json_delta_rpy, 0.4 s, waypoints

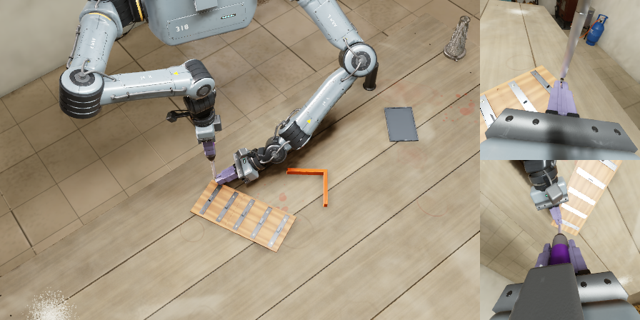R 318 -84 250, 1 1 -100, 98 -17 0, 34. L 319 -69 65, -8 -88 -46, -100 9 0, 2. Base. Camera 1318 -188 1563, -57 11 -81, 28 96 -7

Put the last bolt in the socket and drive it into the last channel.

{"right": {"position": {"x": 0.0, "y": 0.2, "z": 0.7}, "grip": 0.00}, "left": {"position": {"x": 0.3, "y": 0.3, "z": 1.8}, "rotation": {"roll": 0.1, "pitch": 0.0, "yaw": 0.0}, "grip": 0.00}}
